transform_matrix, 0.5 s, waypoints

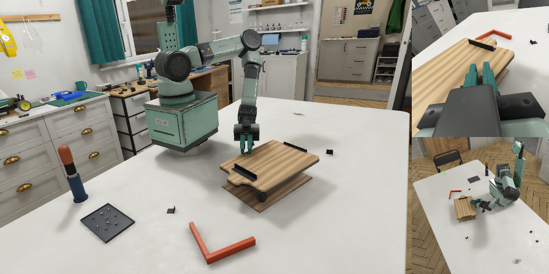R 342 -71 108, 44 -87 -24, -89 -45 0, 13. Camera 717 -763 517, -57 71 -41, 80 59 -8
matrix: 0.110 -0.892 0.438 0.342 -0.214 -0.452 -0.866 -0.071 0.971 0.002 -0.241 0.108; gripper: 0.013

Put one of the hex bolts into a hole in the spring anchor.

matrix: 0.112 -0.888 0.446 0.343 -0.213 -0.460 -0.862 -0.072 0.971 0.002 -0.241 0.102
